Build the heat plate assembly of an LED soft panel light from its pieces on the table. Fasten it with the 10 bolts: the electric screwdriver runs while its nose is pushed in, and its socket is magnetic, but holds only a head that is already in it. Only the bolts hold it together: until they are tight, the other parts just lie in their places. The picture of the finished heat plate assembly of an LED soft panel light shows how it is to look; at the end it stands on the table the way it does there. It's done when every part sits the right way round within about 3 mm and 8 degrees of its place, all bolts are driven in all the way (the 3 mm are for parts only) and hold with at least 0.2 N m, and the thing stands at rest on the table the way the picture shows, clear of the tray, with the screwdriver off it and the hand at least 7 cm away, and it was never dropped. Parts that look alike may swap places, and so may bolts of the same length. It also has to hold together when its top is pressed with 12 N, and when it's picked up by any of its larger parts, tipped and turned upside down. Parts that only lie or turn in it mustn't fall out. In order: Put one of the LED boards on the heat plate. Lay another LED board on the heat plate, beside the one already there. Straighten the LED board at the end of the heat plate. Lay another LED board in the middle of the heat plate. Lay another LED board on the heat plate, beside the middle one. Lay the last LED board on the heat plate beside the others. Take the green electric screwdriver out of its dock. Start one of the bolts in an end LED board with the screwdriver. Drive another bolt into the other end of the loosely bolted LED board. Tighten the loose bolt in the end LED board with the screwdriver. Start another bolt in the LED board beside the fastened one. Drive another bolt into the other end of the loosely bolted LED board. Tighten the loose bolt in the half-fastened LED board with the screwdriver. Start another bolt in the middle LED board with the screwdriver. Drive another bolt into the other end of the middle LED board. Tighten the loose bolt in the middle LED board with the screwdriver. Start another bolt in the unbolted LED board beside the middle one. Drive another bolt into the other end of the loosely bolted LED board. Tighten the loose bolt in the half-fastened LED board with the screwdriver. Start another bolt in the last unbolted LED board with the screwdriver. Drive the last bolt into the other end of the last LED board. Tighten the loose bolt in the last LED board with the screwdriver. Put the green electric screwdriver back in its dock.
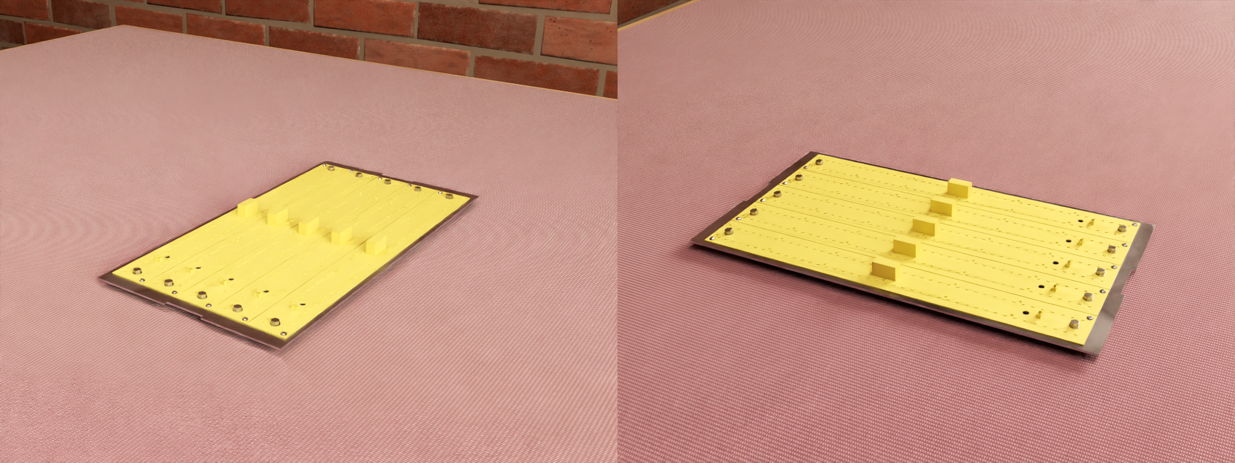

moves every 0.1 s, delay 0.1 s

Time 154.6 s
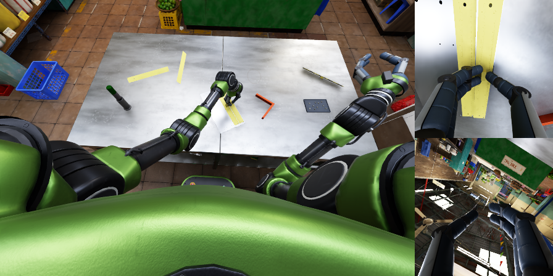C569 R633587349525502597420556520019t500481646i512517647m488517647e560653252 L535693383500600500592500538005t500511645i512490646m488489647e473632303

hold
L499501498
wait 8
Li500501500
hold
hold
hold
Lm500502499
hold
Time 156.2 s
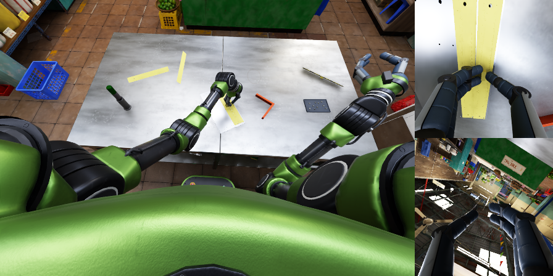C569 R633587349525502597420556520019t500481646i512517647m488517647e560653252 L535694383500600501592500538005t500511645i512490646m488489647e473632303

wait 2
L499498498
L499497498
hold
Lm500501500
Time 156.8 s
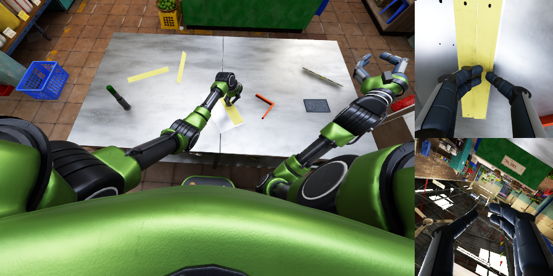C569 R633587349525502597420556520019t500481646i512517647m488517647e560653252 L535693383500600500592500538005t500511645i512490647m488489646e473632303

L499500500
L499502500
Li500502499m500502499
L500502500
